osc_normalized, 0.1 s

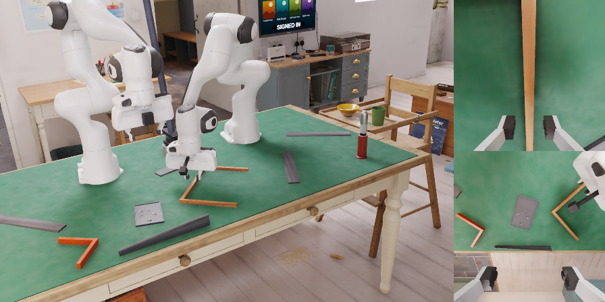R 480 -288 301, 0 0 -100, 0 100 0, 80. L 362 -79 40, 1 0 -100, -71 -71 -1, 34. Camera 1823 -744 797, -81 45 -38, 51 86 -5

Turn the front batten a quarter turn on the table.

[0.000, 0.000, 0.000, 0.000, 0.000, 0.000, -1.00, -0.006, 0.007, -0.013, 0.000, 0.000, 0.000, 0.14]
